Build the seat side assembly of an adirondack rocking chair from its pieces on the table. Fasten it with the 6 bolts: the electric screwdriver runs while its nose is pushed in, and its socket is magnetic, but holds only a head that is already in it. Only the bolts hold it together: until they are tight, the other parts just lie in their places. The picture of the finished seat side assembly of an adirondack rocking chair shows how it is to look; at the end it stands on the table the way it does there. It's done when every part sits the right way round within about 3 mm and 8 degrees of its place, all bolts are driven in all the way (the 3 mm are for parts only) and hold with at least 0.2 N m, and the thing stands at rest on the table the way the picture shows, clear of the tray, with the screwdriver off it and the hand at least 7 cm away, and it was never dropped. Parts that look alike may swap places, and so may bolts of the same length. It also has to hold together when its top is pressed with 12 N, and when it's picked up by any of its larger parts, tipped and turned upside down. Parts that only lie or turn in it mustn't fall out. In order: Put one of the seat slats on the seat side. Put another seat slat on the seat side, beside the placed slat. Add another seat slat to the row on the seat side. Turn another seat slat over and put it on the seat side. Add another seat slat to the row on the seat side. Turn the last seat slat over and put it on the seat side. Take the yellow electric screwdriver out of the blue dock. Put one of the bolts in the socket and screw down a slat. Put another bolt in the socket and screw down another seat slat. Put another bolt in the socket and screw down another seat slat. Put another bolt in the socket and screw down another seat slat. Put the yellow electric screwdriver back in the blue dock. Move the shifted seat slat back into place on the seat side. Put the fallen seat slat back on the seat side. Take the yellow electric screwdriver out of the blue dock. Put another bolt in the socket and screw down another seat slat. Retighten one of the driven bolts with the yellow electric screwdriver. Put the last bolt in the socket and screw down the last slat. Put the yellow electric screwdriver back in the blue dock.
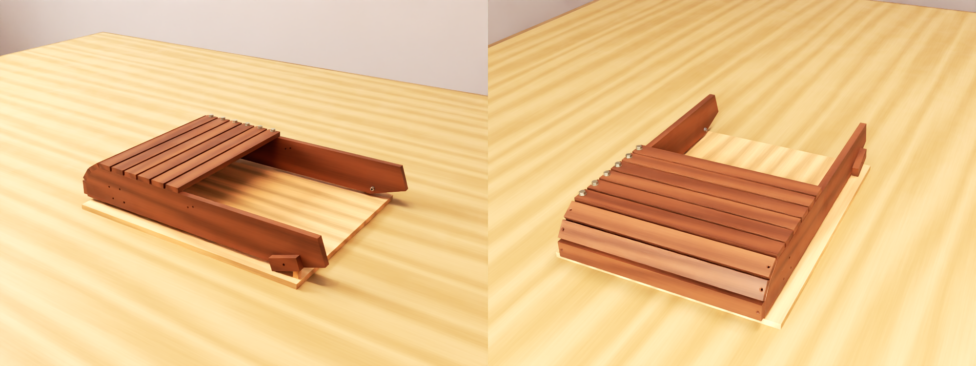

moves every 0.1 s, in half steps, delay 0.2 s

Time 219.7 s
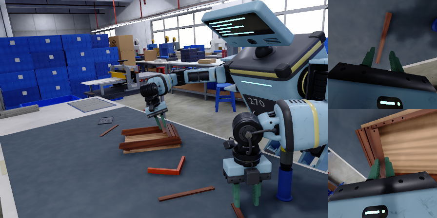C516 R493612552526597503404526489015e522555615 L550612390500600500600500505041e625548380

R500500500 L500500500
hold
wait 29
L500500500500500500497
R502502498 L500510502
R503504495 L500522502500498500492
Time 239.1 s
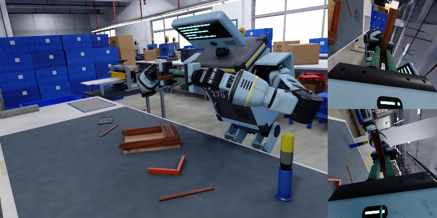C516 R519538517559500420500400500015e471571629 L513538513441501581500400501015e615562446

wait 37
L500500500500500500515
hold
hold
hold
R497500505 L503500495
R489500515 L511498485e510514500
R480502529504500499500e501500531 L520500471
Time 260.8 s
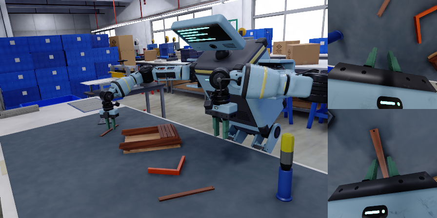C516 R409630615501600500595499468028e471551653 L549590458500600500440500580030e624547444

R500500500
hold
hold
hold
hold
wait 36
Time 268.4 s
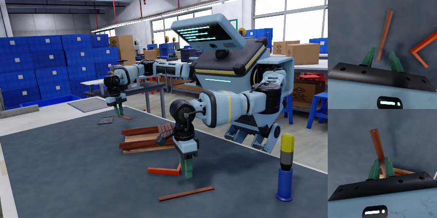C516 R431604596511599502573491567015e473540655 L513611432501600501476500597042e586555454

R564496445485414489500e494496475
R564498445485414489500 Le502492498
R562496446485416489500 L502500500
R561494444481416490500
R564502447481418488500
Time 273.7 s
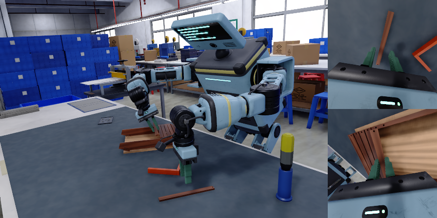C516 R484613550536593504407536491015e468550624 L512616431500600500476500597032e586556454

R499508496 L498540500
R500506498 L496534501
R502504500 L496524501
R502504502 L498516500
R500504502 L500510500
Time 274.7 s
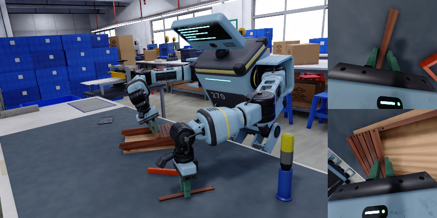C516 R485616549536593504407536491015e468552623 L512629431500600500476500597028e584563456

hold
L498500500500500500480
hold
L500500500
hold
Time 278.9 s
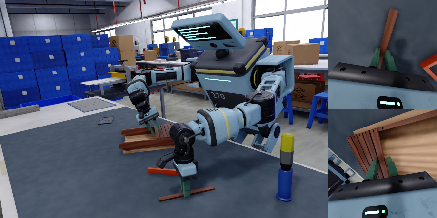C516 R485616549536593504407536491029e468552623 L511630431500600500476500597015e583563456

R500492500 L500492500
R500480500 L502478500
R501460496498498498500 L504456499
R503442493491498498504 L503436497e510464490
R508430480472496492500 L502426500500498500500
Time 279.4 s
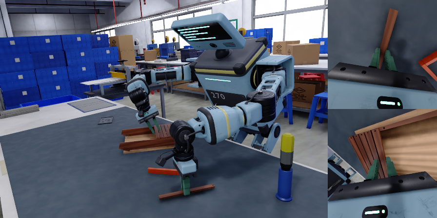C516 R485612549537593504408537490022e468550623 L512625431500600500476500597015e585561455

R515424466451492482504 L499426506502496502500
R520424453434490478500e502516555 L495430524511484506500
R523426446424490478504 L493434544521470512500
R523424444418490479500 L492444567534454515500
R522422448416492481504 L492456586547442516500
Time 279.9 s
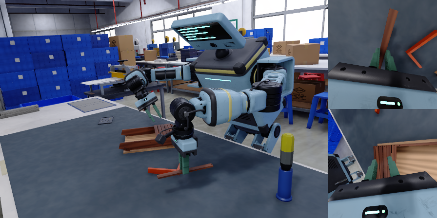C516 R488593540549582470414540468034e468550632 L511607435496600505468494594015e587553454

R518420451417496483500 L489458592554438515500
R518418453415500484503 L487456593560436512500e549520481
R516426460421502486500e515570511 L487458591565440506500
R511436467434504488500 L491458592568444502500
R509452476451504490500 L494456595571448497500
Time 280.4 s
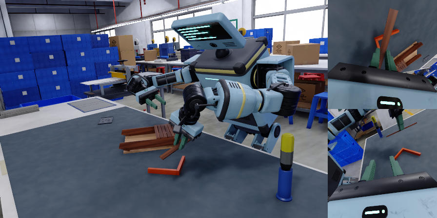C516 R494572527561530427421516441041e470566642 L509594458471587540429453551015e599555448

R505470485468504495500 L498458597574452494500
R503484493483502498500 L498458595576458490500e542534495
R502494498493500497504 L498458593579464487500
R502500500498500498500 L495458591580470483500
R500500498500500500497 L493456590582476480500
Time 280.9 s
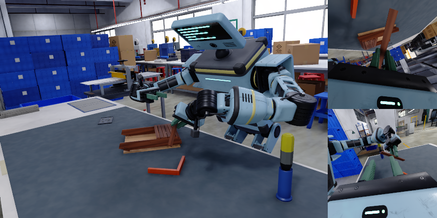C516 R496562522560501420420500440043e473578641 L507582484450551570417448479015e611564446

R500502500500500500500 L494458583578482481500
L495462571568488483500
L497470550552494487500e496556519
L496482529533498493500
L497492515518500496500e495532513
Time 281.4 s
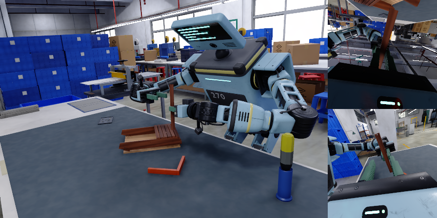C516 R496562522560501420420500440042e474579641 L506571505441508581419492442015e614576448

hold
hold
hold
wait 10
R502500498500500500496
R510498488
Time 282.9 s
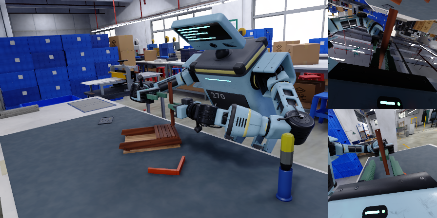C516 R496562522560501420420500440042e474579641 L506569508441500581419500441015e613583451

R517498476500500500490
R527498463
R529500457500502500497
R530502459
R526502468
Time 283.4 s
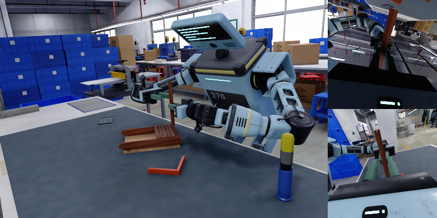C516 R500562516560501420420500440026e473579636 L506569508441500581419500441015e613583451

R519500475
R513500483
R510502488
R507500492
hold
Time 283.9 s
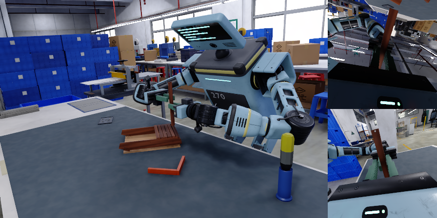C516 R506562509559501420420500441026e473579628 L506569508441500581419500441015e613583451

R503498497
hold
R500500498
R498500500500500500482
hold
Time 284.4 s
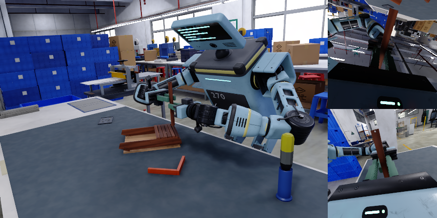C516 R507562507559501419419500441026e473579627 L506569508441500581419500441015e613583451

hold
hold
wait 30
L500500498500498500515
hold
L500500500500500500500
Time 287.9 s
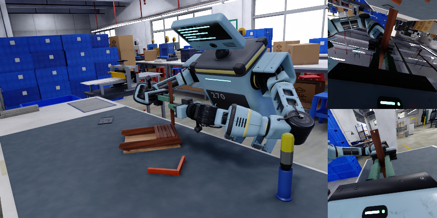C516 R506562507559501419419500441015e473579627 L506569508441500581419500441015e613583451

hold
hold
R495500505 L505498495
R487500515 L513498485
R477504534504500501500e497488533 L526500470498500498500e529510500
R468510550511498502500 L541504454493500497500
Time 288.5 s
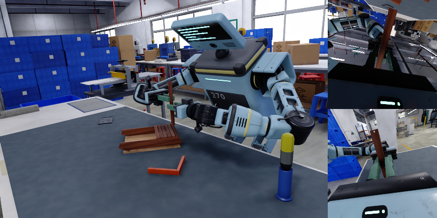C516 R506562508559501419419500441015e473579628 L506569507441500581419500441030e613583451

R462526559530496506500 L549516444479502488500
R459548564555496510500 L553524435460502476500
R459568564575498514500 L554534429443502465500
R463580563583500517500 L558542428433502457500
R463582563588504520500 L562544425429502454500
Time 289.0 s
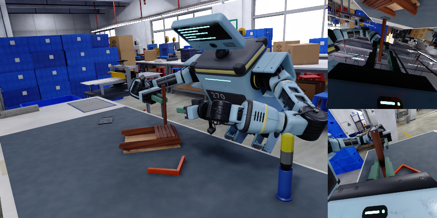C516 R497568521560522423420510440015e471569640 L517572495442519579419498442030e624576447

R459580566589508522500e492424473 L565544420427504455500
R459576566587512524500 L567542420428506452500e489442494
R461574564586512528500 L567538420428506450500
R465572555576512529500 L560532426433506455500e477454499
R471572543560510524500 L553528435444506459500
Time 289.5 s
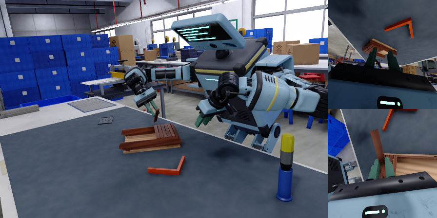C516 R486590540547580463413536466015e468548636 L534584474467583546416496446030e627557444

R480562529540506516500 L543516452456506469500
R491556516521504510500 L529512471471504480500
R497546507507502505500 L515508486485502489500
R498534502 L505504497495502495500
R500522500
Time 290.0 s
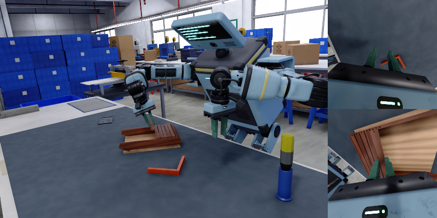C516 R479607550529596504405529490015e468544624 L548589458498600502413499451030e623550444

hold
hold
hold
hold
hold
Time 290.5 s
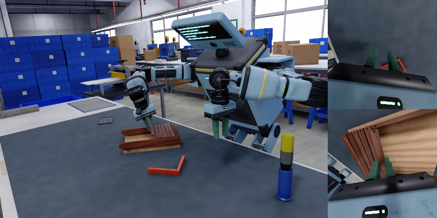C516 R479613550529596504405529490015e468547624 L548590457500600500413500451030e623550444

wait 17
R500502498
R501504496
R503506493
R502506489
R502506491
R503506495
R502508498
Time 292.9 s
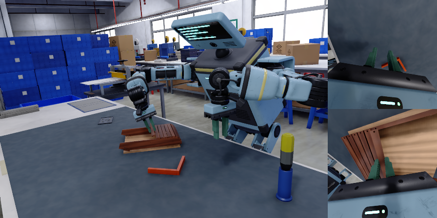C516 R479614549529596504405529490015e468547623 L548590458500600500413500451030e623550444

hold
R498504500
R498504500
hold
R500502500
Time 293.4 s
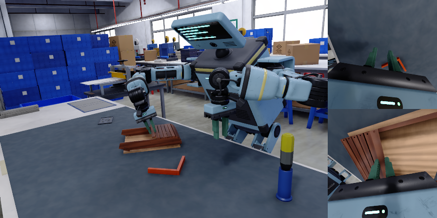C516 R480615548529596504405529490015e468548622 L548590457500600500413500451030e623550444

hold
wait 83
R500500500500500502514
R500500500500500502507
R500500500500500500500
hold
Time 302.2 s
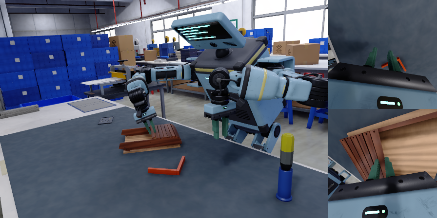C516 R480616548528596504405528490025e468548622 L548590458500600500413500451030e623550444

hold
R500492500 L505490495
R500480500 L510478488500502500505
R497460505500500502500 L522458479500504500500
R491444514499500504500 L534438468500504500500
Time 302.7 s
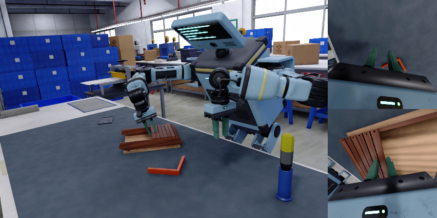C516 R480615548528596504405528490022e468548622 L549589457500600500413500451030e623550444

R479438533498500511500 L542424460500506500500e533468501
R465444555499500516500 L544420458500506500503
R456450569498500521500 L549426451500508500500e536464506
R455456575496500521500 L555440441500510498504e544464507
R458460571498500521500e514482573 L561456433500510498500
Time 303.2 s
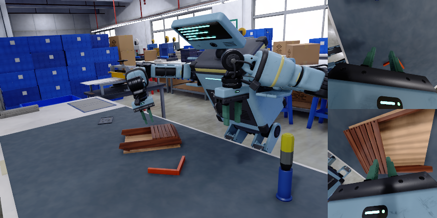C516 R473600557518598503402519490022e469539635 L559570447500600500410500456038e633541444

R462466561500500520500 L567470424500510500504e544496507
R471474547499500516500 L569478422500510500500
R479476527498500511500 L565478424498510500503e539488510
R491494514 L566492426500510498500e535490511
L565490424500510500504e533488511
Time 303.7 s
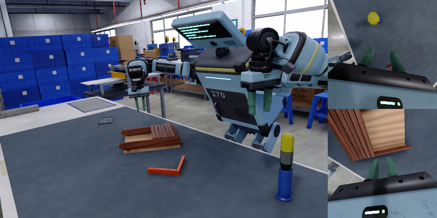C516 R464590573501600500401501490022e472535649 L575560429500600500407500464046e643539446

R498498500 L569490424498512500500
L572492425498512498504e523490509
L574492425500510498500
L571490423498510500504e507484505
L568492426498512500500
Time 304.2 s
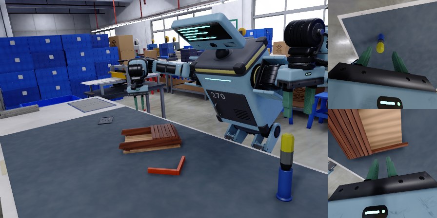C516 R463590575500600501401500490022e472536651 L594558409500600501403500475057e651536448

L565492431498510498500
L550496446500508498500
R500500500 L529496465
L513498483498502498500
hold
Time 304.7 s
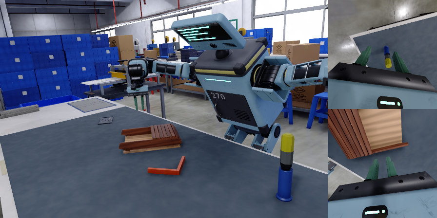C516 R463590575500600501401500490022e472537651 L612555391500600501401500483061e650533449

hold
hold
hold
hold
B500497500
B500491500
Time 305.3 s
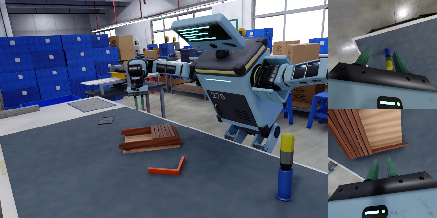C516 R463590575500600501401500490022e472536651 L613555389500600500401500484061e649533449

B500484500
B500478500
B501473500
B501469499
B500467499
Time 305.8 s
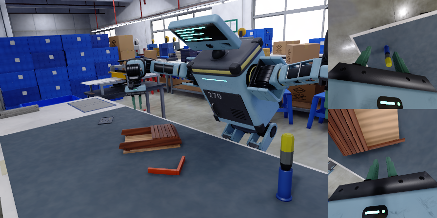C516 R457590582500600501401500490022e467536658 L608555396500600500401500484061e643533456

B500466500
B500466500
B501468500
B501471500
B500474500
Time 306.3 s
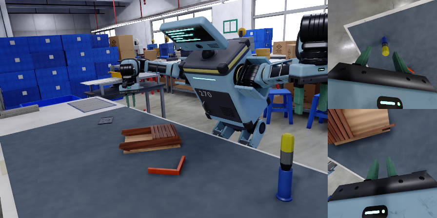C516 R447590596500600501400500490022e458536670 L597555409500600500401500485061e634533468

B500479499
B500485499
B500492500
hold
hold
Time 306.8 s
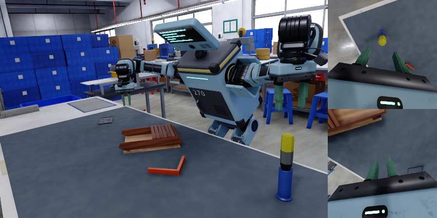C516 R440590605500600501400500490022e450537681 L590555419501600500401501485061e626533478

hold
hold
hold
hold
hold
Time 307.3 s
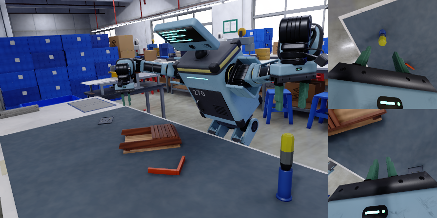C516 R440590605500600501400500490022e450536681 L590555419500600500401500485061e626533479

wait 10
L500504500500502500500
L500516500500508500500
L500530498500516500497
L500548500500526500507
L500562502500534500500
